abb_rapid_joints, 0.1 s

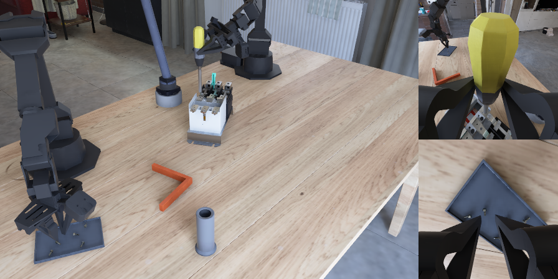R joints -28 9 118 0 54 -46, 361 -633 33, -1 0 -100, -30 95 0, 20. L joints 57 13 84 59 56 101, 221 -51 267, -33 -80 -50, -92 39 -1, 30. Camera 1019 -832 664, -59 60 -54, 72 69 -1
T_ROB_R: MoveAbsJ [-28.4,8.6,118.1,-0.2,53.8,-45.9], vmax, fine, tool0;
T_ROB_R: g_MoveTo 20.0;
T_ROB_L: MoveAbsJ [57.4,13.2,84.1,59.0,56.1,101.4], vmax, fine, tool0;
T_ROB_L: g_MoveTo 30.1;

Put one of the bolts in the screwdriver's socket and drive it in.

T_ROB_R: MoveAbsJ [-28.4,9.7,117.5,-0.4,53.5,-45.1], vmax, fine, tool0;
T_ROB_R: g_MoveTo 14.6;
T_ROB_L: MoveAbsJ [57.4,13.2,84.8,59.4,55.5,100.6], vmax, fine, tool0;
T_ROB_L: g_MoveTo 20.1;
